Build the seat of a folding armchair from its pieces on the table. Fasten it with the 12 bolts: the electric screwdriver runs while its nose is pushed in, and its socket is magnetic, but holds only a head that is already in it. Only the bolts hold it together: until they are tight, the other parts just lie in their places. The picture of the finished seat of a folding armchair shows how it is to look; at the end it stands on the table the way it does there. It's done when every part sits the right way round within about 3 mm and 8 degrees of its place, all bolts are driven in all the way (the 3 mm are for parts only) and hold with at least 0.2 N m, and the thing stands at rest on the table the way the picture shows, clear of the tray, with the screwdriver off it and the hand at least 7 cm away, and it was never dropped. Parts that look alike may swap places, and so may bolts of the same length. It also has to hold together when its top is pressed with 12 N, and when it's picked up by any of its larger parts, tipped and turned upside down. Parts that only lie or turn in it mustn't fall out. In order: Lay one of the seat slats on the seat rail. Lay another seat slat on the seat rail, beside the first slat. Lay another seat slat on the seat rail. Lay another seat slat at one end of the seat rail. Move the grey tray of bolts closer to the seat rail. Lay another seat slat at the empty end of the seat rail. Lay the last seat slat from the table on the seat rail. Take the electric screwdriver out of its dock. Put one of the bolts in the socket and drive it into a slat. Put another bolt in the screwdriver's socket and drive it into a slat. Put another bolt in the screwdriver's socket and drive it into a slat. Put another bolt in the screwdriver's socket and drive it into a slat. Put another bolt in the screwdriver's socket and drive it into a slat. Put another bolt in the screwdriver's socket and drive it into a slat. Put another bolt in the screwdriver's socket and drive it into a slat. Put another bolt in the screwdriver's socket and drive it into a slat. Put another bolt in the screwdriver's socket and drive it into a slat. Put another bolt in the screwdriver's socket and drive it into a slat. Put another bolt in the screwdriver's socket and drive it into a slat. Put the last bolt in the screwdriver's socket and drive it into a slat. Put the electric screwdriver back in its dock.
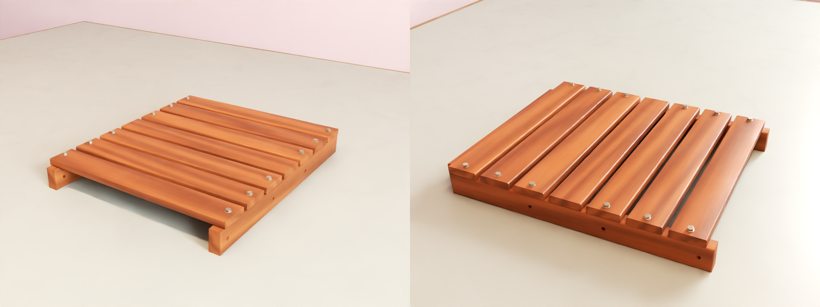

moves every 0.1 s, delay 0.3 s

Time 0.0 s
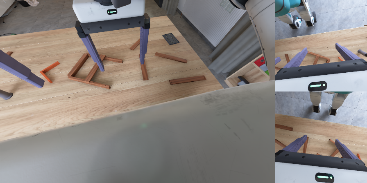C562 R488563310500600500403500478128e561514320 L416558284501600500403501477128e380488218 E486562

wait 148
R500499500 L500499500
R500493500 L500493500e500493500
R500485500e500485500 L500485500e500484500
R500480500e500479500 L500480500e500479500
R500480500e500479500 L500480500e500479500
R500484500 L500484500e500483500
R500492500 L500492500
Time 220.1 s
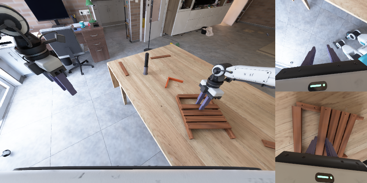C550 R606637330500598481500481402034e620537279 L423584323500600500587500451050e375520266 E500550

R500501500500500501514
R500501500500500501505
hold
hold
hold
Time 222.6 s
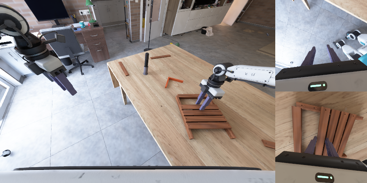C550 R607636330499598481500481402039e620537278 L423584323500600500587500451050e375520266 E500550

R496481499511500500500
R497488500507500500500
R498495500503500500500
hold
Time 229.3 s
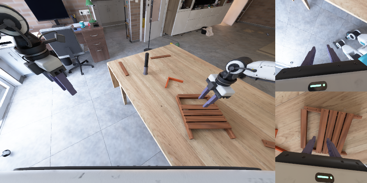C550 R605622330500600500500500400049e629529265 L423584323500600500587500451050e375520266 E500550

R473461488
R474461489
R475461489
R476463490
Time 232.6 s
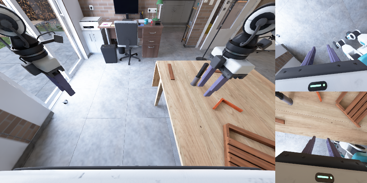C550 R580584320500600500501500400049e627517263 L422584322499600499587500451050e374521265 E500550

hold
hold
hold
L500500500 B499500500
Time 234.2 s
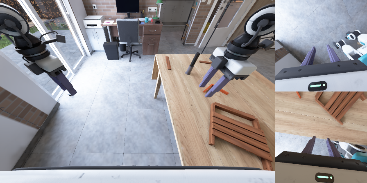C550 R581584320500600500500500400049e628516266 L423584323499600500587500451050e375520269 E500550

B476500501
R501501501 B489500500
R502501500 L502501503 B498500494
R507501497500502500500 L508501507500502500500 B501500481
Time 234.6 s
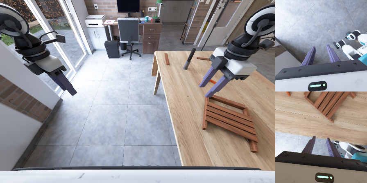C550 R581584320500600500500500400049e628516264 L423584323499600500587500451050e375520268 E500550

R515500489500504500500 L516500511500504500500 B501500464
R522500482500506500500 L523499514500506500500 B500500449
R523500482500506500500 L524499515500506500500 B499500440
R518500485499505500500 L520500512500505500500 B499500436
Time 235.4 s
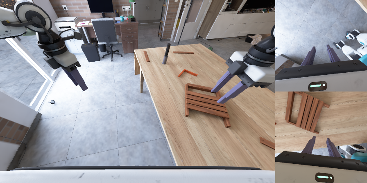C550 R591584311500600500490500401049e633522255 L435584330500600499582500442050e380518273 E500550

R482500515500495499500 L479500488500495500500 B500499484
R478500518500494499500 L475501485500494500500
R480500516499494500500 L478500486500494500500
R486499511500496500500 L485500490500496500500
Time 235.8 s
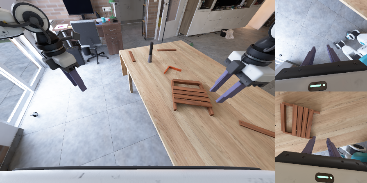C550 R589584313500600500493500400049e633521253 L432584328499600500583501445050e381518274 E500550

R492500506 L493500495
L498500498
hold
hold
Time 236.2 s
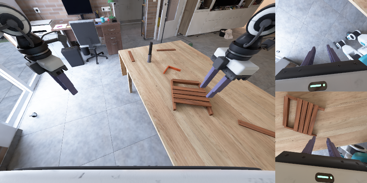C550 R581584319501600499500499400049e628517262 L424584323499600500587501451050e375521267 E500550

hold
L500500500
hold
B504500500
B515500500
B529500500
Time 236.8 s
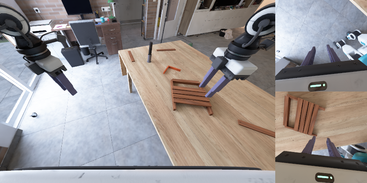C550 R581584320501600500500500400049e628517262 L423584323499600500587501451050e375521266 E500550

B537500500
B534500500
B520500500
hold
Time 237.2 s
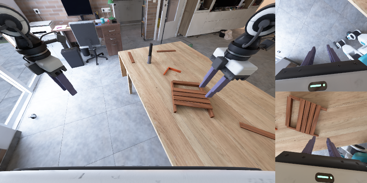C550 R581584320501600500500500400049e628517263 L423584323499600500587501451050e375521267 E500550

hold
hold
hold
hold
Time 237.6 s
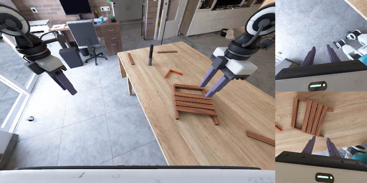C550 R581584319501600499500499400049e628517262 L423584323499600499587500451050e375521266 E500550

hold
hold
hold
hold
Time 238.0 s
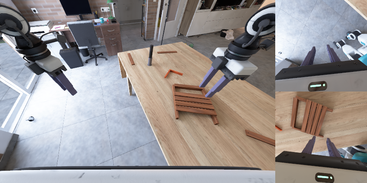C550 R581584320501600500500500400049e628517262 L423584323499600499587501451050e375521266 E500550

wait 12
R507503497500501500500
R517507494500502500500
R525510491500503500500
R529511489500504500500
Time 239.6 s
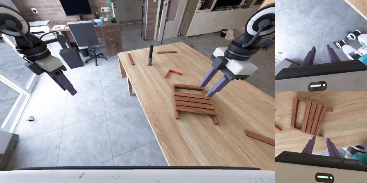C550 R581584320501600500500500400049e628517262 L423584323499600500587501451050e375521266 E500550

R534514487500504500500
R539517486500504500500
R542518484500505500500
R543517483500506500504
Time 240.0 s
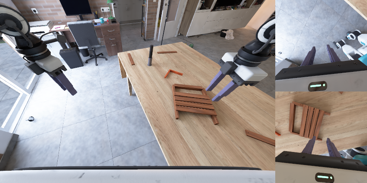C550 R591588316500600500495500400049e633522255 L423584323499600500587501451050e375521266 E500550

R543517483500505499500
R542517483500505499500
R542517484499505500500
R543517485499505500497
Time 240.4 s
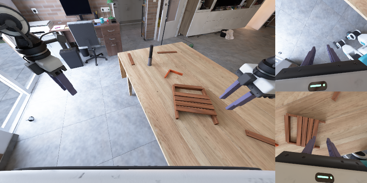C550 R609596309500600500488500401049e638532240 L423584323499600500587500451050e375521266 E500550

R543517485500506499500
R543518483500506499500e499514479
R543518483500505499500
R543517483500505499500
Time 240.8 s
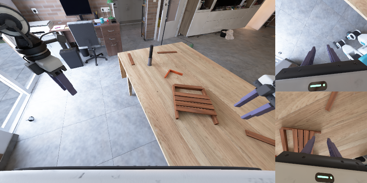C550 R628603301499600500480499402053e639538228 L423584323499600500587500451050e375521266 E500550

R543516483500505499500
R542517483500505500500e498507491
R542517483500505500500
R542518484500506499500
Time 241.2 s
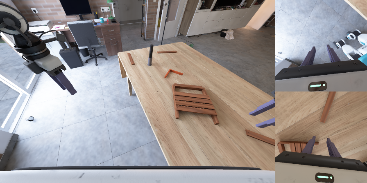C550 R647611293500600500472500404051e638542220 L423583323499600500587501451050e375520266 E500550

R542518484500506499500
R541517485500505499504
R537515486500504499500
R533513488500504499500
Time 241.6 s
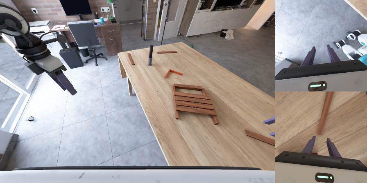C550 R663618287499600500465499406051e638545218 L423584323499600500587501451050e375521266 E500550

R528511490500504499500e501490513
R524510492500503499497
R516507495
hold
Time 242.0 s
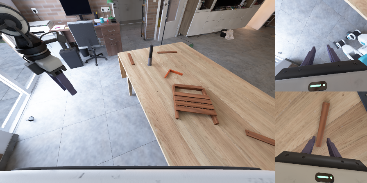C550 R682626279499600500457499410055e639542222 L423584323499600500587501451050e375521266 E500550

R501500500
hold
hold
hold
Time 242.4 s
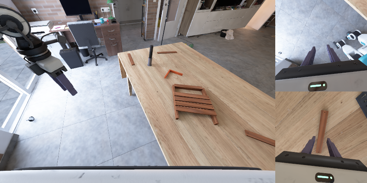C550 R689629276499600499455499411052e639540227 L423585323499600500587501451050e375521266 E500550

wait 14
R500501500500501500503
R500507499
R500515499500500500496
R501524499
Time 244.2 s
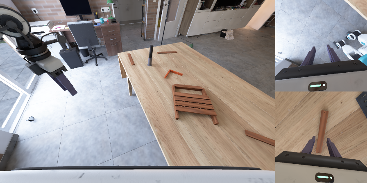C550 R689629276500600500455500411052e639540227 L423585323499600500587501451050e375521266 E500550

R502528499e499502516
R502523500
R501516501
R501510501e499504505
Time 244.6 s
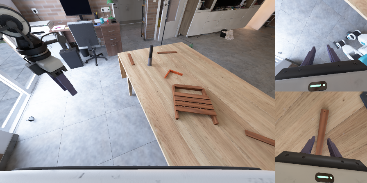C550 R689636276500600499454499411055e639540231 L423585323499600500587501451050e375521266 E500550

R501507499 Le500498500
R500504499e500502500
R499503500 Le500498500
R500503500e500503499
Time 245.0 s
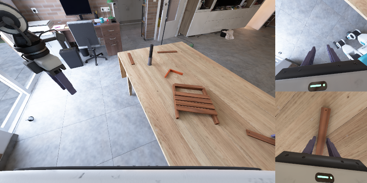C550 R690642276500600500454499411048e639539236 L423583323499600499587501451050e375520266 E500550

Le499498500
R500502499e500503498
R500501500 Le500498500
Re500503496
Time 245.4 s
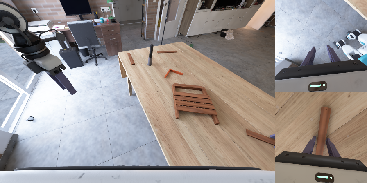C550 R690644276500600500454500411048e638539237 L423583323499600499587501451050e375520266 E500550

Le500497500
Re500502497
R500500500500500500460 Le500498500
R500500499500500500460e500502498
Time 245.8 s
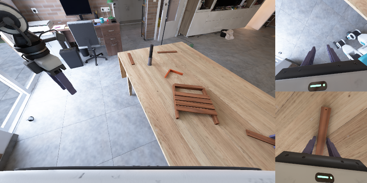C550 R690644276500600500454500411047e638539238 L423583323499600499587501451050e375520266 E500550

R500501501500500500460
R500501500500500500460
R500500500500500500490
R500500500500500500490
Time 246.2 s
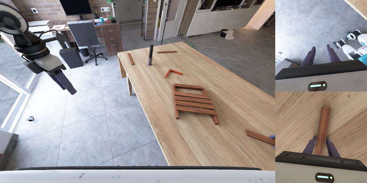C550 R690644276500600500454500411036e638540237 L423583323499600499587501451050e375520266 E500550

R500500500500500500490
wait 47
R500496500
R500488501
R499480501
R497472501
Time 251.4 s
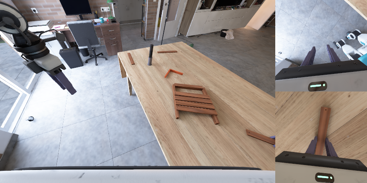C550 R690644276500600500454500411035e638540237 L423583323499600500587501451050e375520266 E500550

R491466503
R484462506e500500475
R477462509500498501500
R470467513501496503500
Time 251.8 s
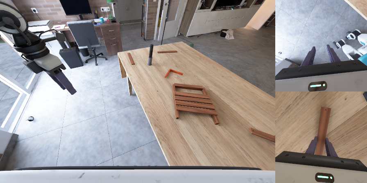C550 R689636277500600500455500411035e639540230 L423583323499600499587501451050e375520266 E500550

R464475516503493506500
R458483520505488509500
R454489522506485511500
R453493523507483512500
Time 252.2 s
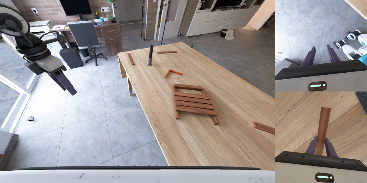C550 R680621281499600501457501410035e639542220 L423584323499600500587501451050e375520266 E500550

R453495523507483512500
R452495523508483512500
R450494522508483513500
R450493521508483513500
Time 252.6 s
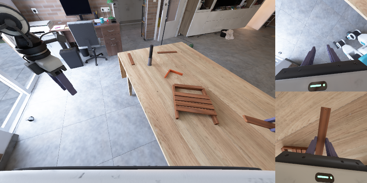C550 R661615290484598508477504403035e638542219 L423584323499600499587501451050e375520266 E500550

R450492520509483513500
R451491519510483513500e500501511
R452489518510483513500
R451487517510483514500
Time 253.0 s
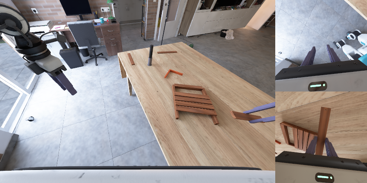C550 R639612300463592513502514401035e639540223 L423584323499600500587501451050e375520266 E500550

R451487517511483514500
R453486517512484514500
R453485517512484515500
R452484516513484516500
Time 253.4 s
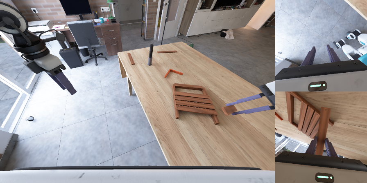C550 R618607309442581513523532408035e639538229 L423583323499600500587501451050e375520266 E500550

R452482515513485516500
R453481513514485517500
R454480512515485518500
R455479512515485518500
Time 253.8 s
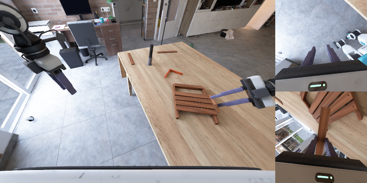C550 R596601317423563510535555424035e638537240 L423583323499600500587501451050e375520266 E500550

R455478512516486519500
R456476512516487520500e485508535
R457474512517488522500
R458473512518488523500
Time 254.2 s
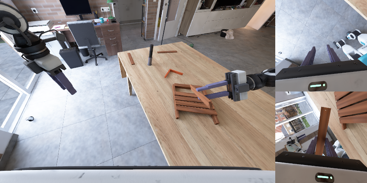C550 R576592323408539501533579448035e635538253 L423583323499600500587501451050e375520266 E500550

R458472511518489524500
R458471511518490524500
R459476511515492521500
R460485512510494514500e468513530
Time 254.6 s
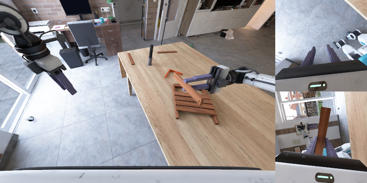C550 R556581329401508488511597476035e627544269 L423583323499600500587501451050e375520266 E500550

R466493512505497508500
R475497510
R486500507
R494500503
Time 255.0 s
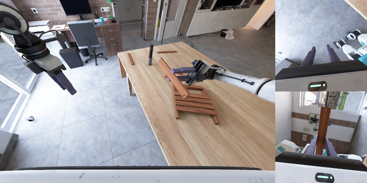C550 R537571335405483474483598499035e613552284 L423583323499600500587501451050e375520266 E500550

hold
hold
hold
hold
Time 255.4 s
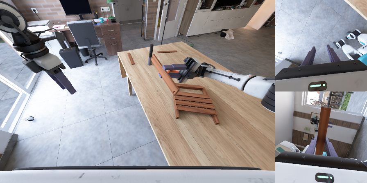C550 R530569338406481473480598500035e608553288 L423582323499600500587501451050e375520266 E500550

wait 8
R501501499501499499500
R504504492504496495500
R508507484508493490500
R514512474513488483500
R519516468516484478500
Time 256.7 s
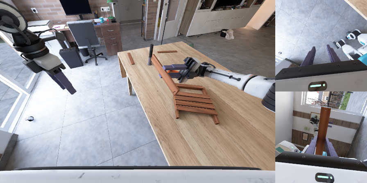C550 R530570337406483472482598501035e608553288 L423582323499600499587501451050e375520266 E500550

R524518469518483475500
R529519472520484474500e512464491
R533518478522485474500
R535516483522485475500
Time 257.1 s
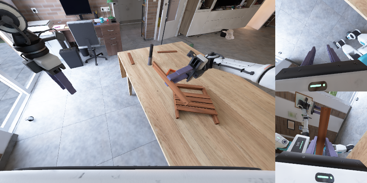C550 R537576326413516454508598520035e611544286 L423582323499600499587501451050e375520266 E500550

R537513490522487475500
R539510496524488475500
R540506500525489476500e513474478
R540502505525490476500
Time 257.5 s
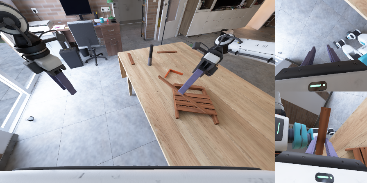C550 R552584317440563451535576554035e617530281 L423583323499600499587501451050e375520266 E500550

R540498510525491477500
R537495512524492479500
R529493511519494484500
R519494509513496489500
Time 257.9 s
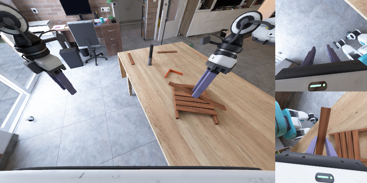C550 R568586317472591471545540580035e623519271 L423583323499600499587501451050e375520266 E500550

R510497505507498494500
hold
hold
hold
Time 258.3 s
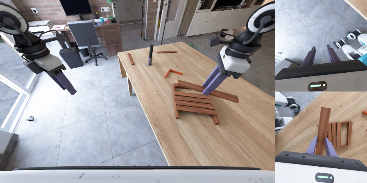C550 R581583322499600499542501591035e628517263 L423583323499600499587501451050e375520266 E500550

hold
B492500500
B479500500
B466500500
B462500500
B470500500
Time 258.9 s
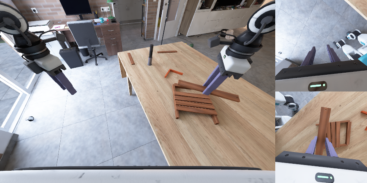C550 R581583322500600500541501591035e628517261 L423583323499600499587500451050e375520265 E500550

B486500500
R498502504 L498502502 B498500508
R492502508499498500500 L492502497499498500500 B503500523
R483500512499496500500 L484500488500495500500 B502500539
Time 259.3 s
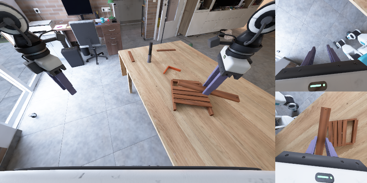C550 R581582322500600501541500591035e628517263 L423583323499600500587501451050e375520267 E500550

R477498514500494499500 L478500482500494500500 B500500552
R476499514501494499500e483490519 L478500482500494500500 B499500561
R481500512501495500500 L484500485500495500500 B500500565
R489499507 L490500491 B500500562
